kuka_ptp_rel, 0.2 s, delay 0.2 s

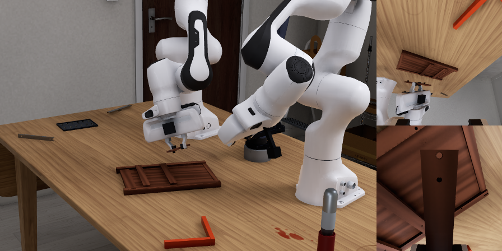R joints 64 10 -10 146 73 17 -53, 348 5 112, -4 40 -92, -62 71 33, 20. L joints -8 -21 -15 152 36 66 -122, 417 399 271, 5 -64 -76, 99 14 -6, 55. Camera 1359 1529 774, -54 -78 -31, -83 56 2

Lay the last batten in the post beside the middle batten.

R: PTP_REL {A1 5.53, A2 1.57, A3 -4.42, A4 0.55, A5 -18.05, A6 1.38, A7 9.46}
R: GRIP(0.4)
L: PTP_REL {A1 -3.33, A2 0.38, A3 -0.17, A4 -1.38, A5 -6.15, A6 -0.94, A7 5.00}
